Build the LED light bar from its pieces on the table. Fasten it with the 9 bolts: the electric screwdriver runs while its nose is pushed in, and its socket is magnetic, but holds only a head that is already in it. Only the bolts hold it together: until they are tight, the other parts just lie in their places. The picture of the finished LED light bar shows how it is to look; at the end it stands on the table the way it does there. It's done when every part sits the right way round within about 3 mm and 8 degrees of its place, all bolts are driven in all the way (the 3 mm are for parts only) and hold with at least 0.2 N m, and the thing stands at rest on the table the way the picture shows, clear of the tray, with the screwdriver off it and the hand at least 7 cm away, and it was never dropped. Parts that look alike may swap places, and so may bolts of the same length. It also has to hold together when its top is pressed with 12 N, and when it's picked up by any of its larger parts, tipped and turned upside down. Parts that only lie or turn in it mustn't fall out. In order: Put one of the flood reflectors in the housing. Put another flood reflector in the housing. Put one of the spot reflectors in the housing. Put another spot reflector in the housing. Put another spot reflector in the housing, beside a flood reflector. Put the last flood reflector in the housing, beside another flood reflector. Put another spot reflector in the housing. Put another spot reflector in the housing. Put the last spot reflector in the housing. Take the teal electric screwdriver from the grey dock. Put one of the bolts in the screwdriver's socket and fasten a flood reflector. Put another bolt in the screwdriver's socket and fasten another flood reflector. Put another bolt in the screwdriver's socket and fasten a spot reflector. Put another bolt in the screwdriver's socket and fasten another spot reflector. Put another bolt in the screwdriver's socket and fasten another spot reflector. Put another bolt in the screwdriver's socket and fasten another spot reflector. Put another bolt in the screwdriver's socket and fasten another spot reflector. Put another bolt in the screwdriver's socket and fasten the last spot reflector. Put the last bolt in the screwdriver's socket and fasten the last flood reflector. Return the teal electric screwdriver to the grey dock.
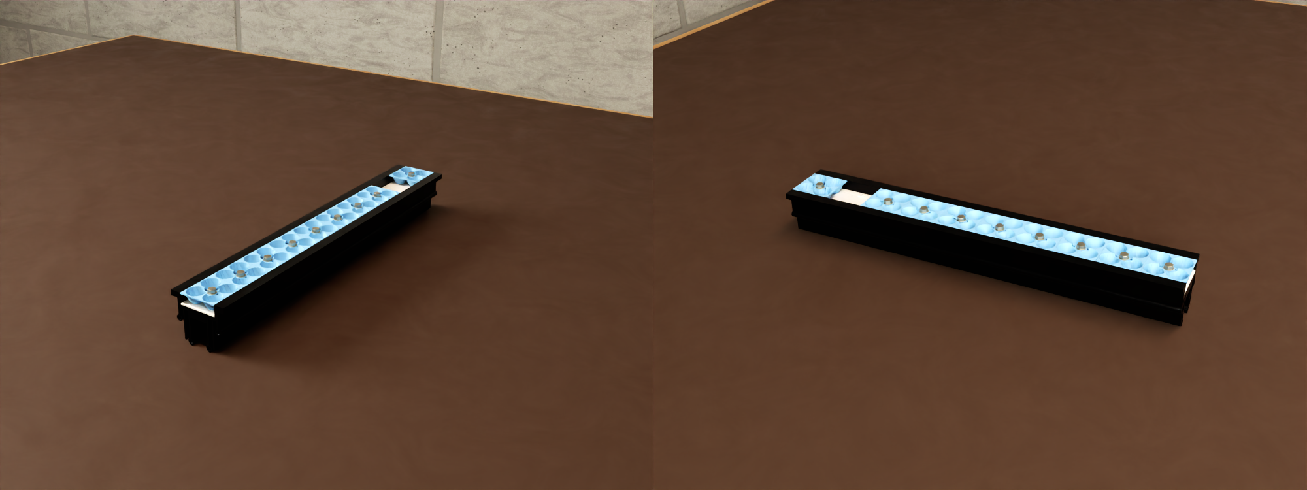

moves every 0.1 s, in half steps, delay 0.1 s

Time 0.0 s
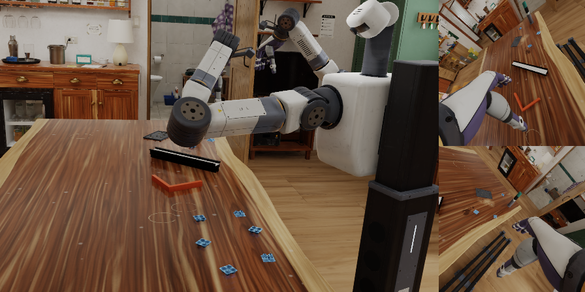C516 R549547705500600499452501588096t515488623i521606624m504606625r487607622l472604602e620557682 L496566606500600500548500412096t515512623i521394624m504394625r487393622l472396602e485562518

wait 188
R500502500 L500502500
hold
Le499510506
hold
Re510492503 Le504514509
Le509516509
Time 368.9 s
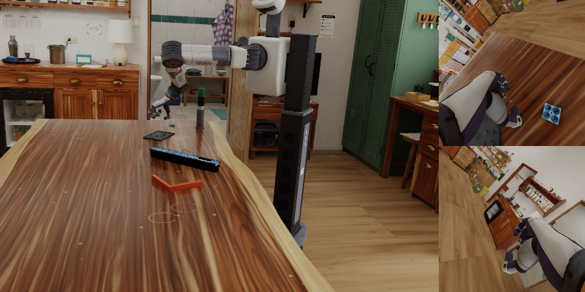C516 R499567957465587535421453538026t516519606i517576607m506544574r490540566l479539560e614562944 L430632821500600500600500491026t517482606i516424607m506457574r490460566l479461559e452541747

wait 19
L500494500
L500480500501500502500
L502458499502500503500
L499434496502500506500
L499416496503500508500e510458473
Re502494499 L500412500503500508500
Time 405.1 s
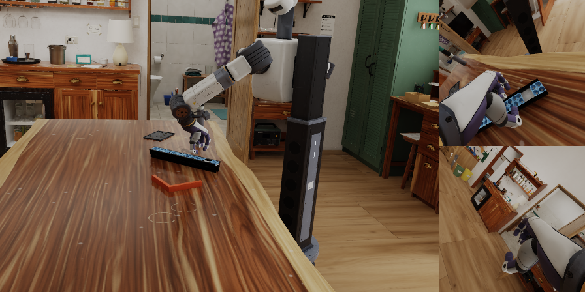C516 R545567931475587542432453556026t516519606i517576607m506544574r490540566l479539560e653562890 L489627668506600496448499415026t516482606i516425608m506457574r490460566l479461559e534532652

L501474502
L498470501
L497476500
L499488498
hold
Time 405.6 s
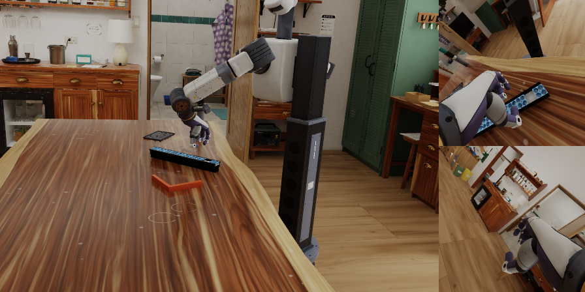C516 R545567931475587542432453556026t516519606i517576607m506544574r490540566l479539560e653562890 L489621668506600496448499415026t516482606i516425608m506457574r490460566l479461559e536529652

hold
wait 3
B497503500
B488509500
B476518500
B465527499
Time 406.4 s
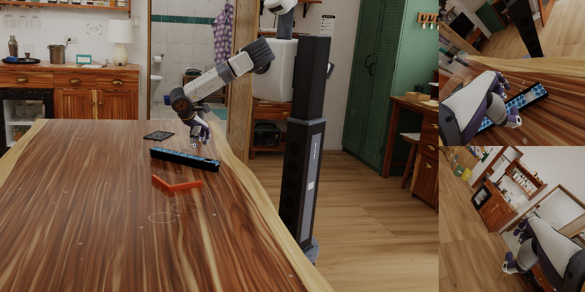C516 R545568930475587542432453557026t516519606i517576607m506544574r490540566l479539560e653562888 L489621667506600495448499415026t516482606i516425608m506457574r490460566l479461559e536529650

L501504492503500500500 B457534499
B452537499
B451538499
B454535499
B460531499
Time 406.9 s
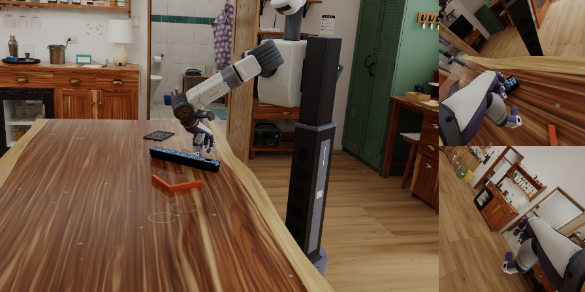C516 R551567899475587543433452556026t516519606i517576607m506544574r490540566l479539560e660562855 L494622636506600496448500415026t516482606i516425608m506457574r490460566l479461559e542529617

B469525500
B479516500
hold
hold
hold
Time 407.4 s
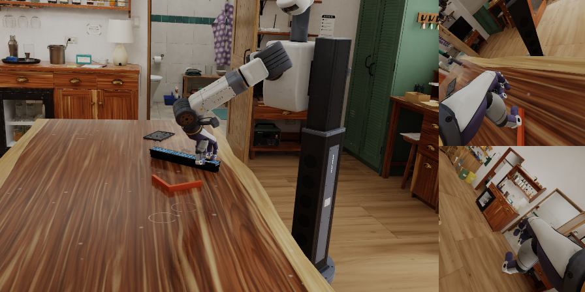C516 R554567883475587543433452556026t516519606i517576607m506544574r490540566l479539560e662562842 L497622620506600497448500415026t516482606i516425608m506457574r490460566l479461559e544529605

hold
hold
hold
hold
hold
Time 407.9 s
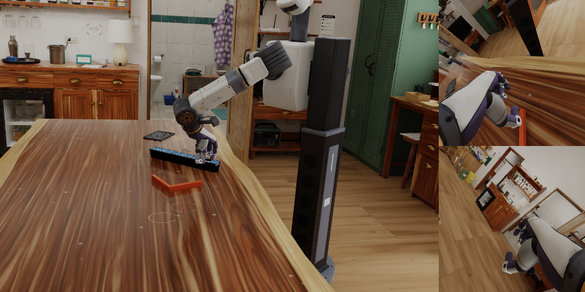C516 R554567884475587543433453557026t516519606i517576607m506544574r490540566l479539560e662562843 L497622621506600496448500415026t516482606i516425608m506457574r490460566l479461559e544529606

hold
hold
hold
hold
Lt501499500i500499500
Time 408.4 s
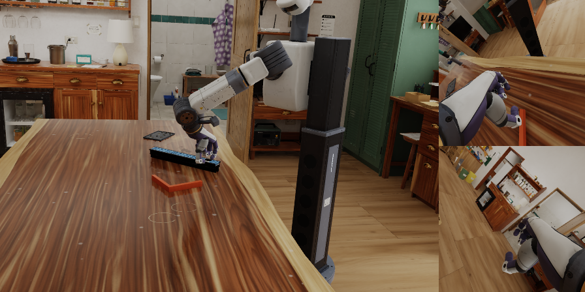C516 R554567884475587543433453557026t516519606i517576607m506544574r490540566l479539560e662562843 L497622621506600496448500415026t516482606i516425608m506457574r490460566l479461559e544529606

Lt517491504i500491504m500500508r500501502
Lt540472501i501470508m498487534r500500519l500501508
Lt550452489i505446499m497441551r496470550l496491531
Lt537439473i507444486m498398525r493418545l486454544
Lt506439465i508463483m500407498r493399513l480422522
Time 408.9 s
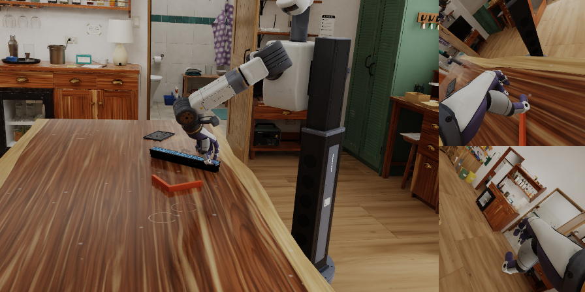C516 R554567885475587543433453557026t516519606i517576607m506544574r490540566l479539560e662562843 L497622621506600496448500415024t553459609i517395616m504445609r490460588l480462570e544529606

Lt489457473i507487490r496421482l483429499
Lt487477485i504495495l494456481
Lt491492497m500492492l500486488
Lt495497499m500494494l501494494
Lt496499501
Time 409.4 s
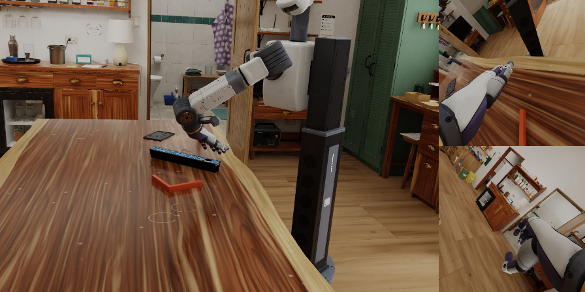C516 R554567885475587543433453557026t516519606i517576607m506544574r490540566l479539560e662562843 L497621621506600496448500415028t559397573i526357598m504351606r482356598l460380588e544529606

hold
hold
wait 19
L500496503
L500486510498500504500
L502466523497500510500
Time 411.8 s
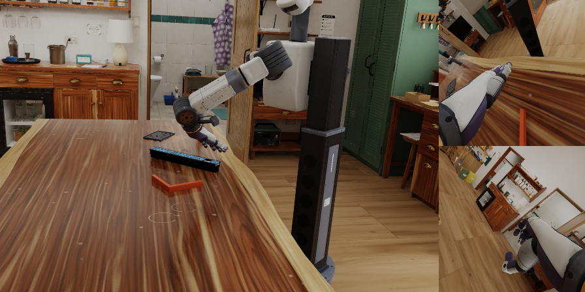C516 R554567885475587543433453557026t516519606i517576607m506544574r490540566l479539560e662562843 L496620622505600496448499415029t555396574i526357597m504347602r482356598l460377585e545528606

L503442539495500513500
L501430556494500516500
L494436568496500518500
L485450579501500519500
L477466588506500518500
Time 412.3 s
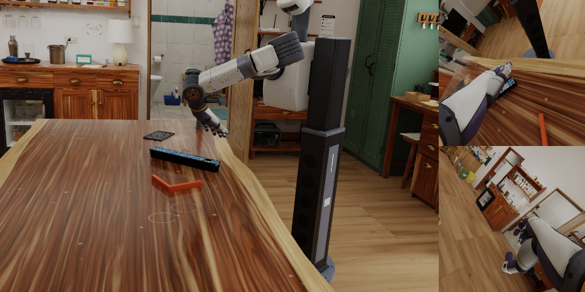C516 R554567885475587543433453557026t516519606i517576607m506544574r490540566l479539560e662562843 L495606635492599491448489415029t555396574i526357597m504347602r482356598l460377585e554522608

L473480593510502515500
L470490595512502513500
L465496596513500515500
L464498597513500515500
L465496596515502514500
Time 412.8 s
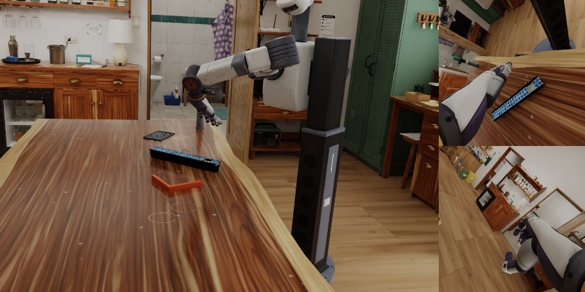C516 R554567885475587543433453557026t516519606i517576607m506544574r490540566l479539560e662562843 L486602662477597501450489414029t555396574i526357597m504347602r482356598l460377585e548525607

L466496598515502514500
L469498598515500514500
L472502599513500515500
L475502599513502515500
L472502601513502515500
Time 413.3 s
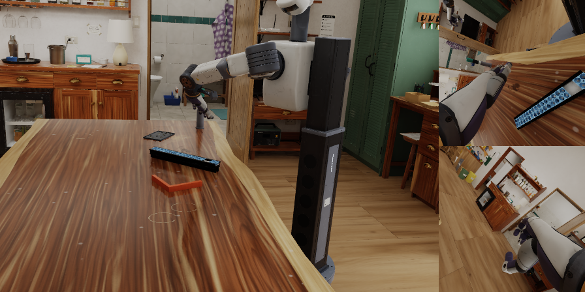C516 R554567885475587543433453557026t516519606i517576607m506544574r490540566l479539560e662562843 L478602688465593512450493414029t555396574i526357597m504347602r482356598l460377585e532530606

L467500602513502515500
L467502605515502514500
L469502601515500514500
L474504597513500515500
L480504593512500516500
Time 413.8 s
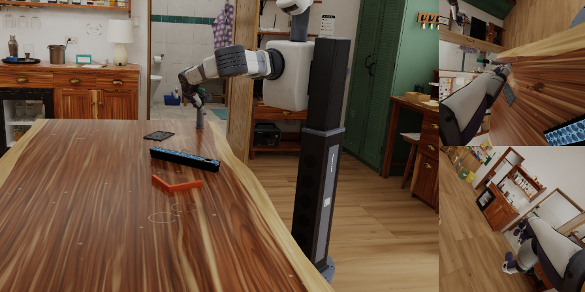C516 R554567885475587543433453557026t516519606i517576607m506544574r490540566l479539560e662562843 L469602715454586523450496413029t555396574i526357597m504347602r482356598l460377585e507534613

L488504590510502515500
L497504588509502513500
L504502585509500513500
L511502581508500514500
L515502580508500514500
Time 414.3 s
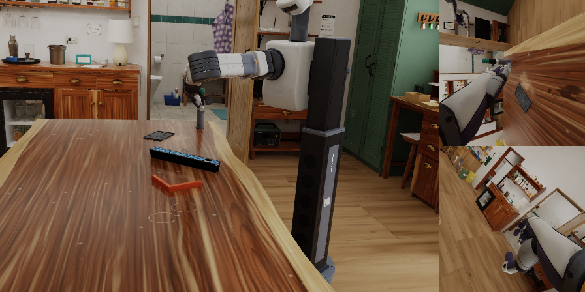C516 R554567885475587543433453557026t516519606i517576607m506544574r490540566l479539560e662562843 L468602738444578529450497413029t555396574i526357597m504347602r482356598l460377585e487541625

L518500580508500514500
L521500581508500514500
L520500579508500514500
L520500579508500514500e443534585
L521500581508500514500
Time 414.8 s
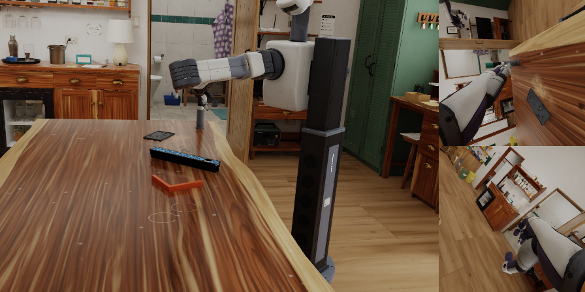C516 R554567885475587543433453557026t516519606i517576607m506544574r490540566l479539560e662563843 L473602759435568534451497413029t555396574i526357597m504347602r482356598l460377585e470550644

L520500579508500514500
L519502575508500511500
L517502572508500511500
L518500573506500513500
L519498575508500514500
